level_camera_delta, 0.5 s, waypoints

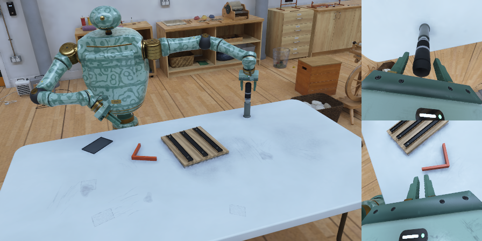R -374 740 1453, 72 70 -6, -8 0 -100, 13. L 373 706 1758, 7 96 27, -97 0 25, 64. Base. Camera 893, -2 46 89, 100 5 0

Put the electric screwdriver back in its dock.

R500500500 L498432500500500500500 B500500500
